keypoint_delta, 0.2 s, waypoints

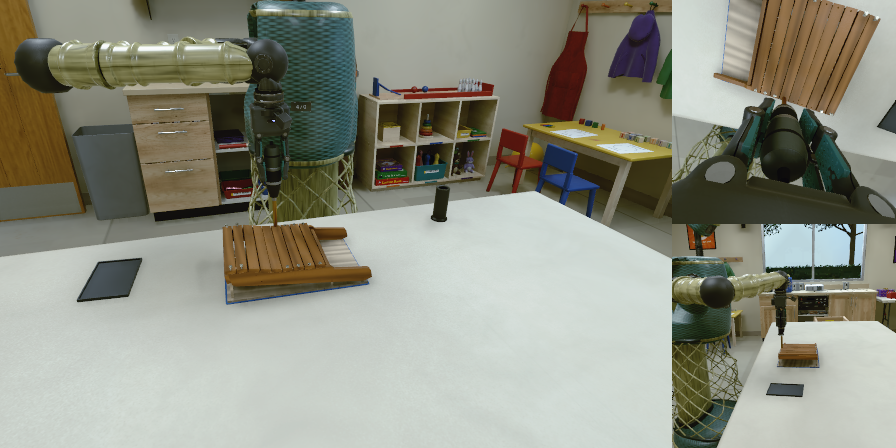R -140 309 893, 0 100 0, -97 0 -26, 35. Base. Camera 517, 1 45 89, 100 -2 0

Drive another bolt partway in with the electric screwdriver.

R500503500490500497510500502 B500500500
